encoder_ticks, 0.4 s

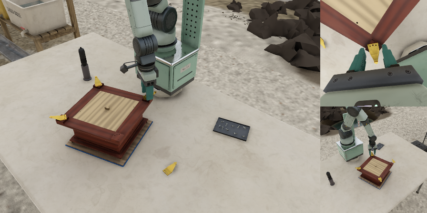R joints -3 29 33 139 -44 22 -80, 264 138 933, 0 0 -100, -43 -90 0, 45. Camera 862 762 1583, -56 -52 -64, -68 73 0
2012,2374,2425,3631,1551,2299,1137,45

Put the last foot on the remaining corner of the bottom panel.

2027,2375,2517,3550,1619,2401,1064,46
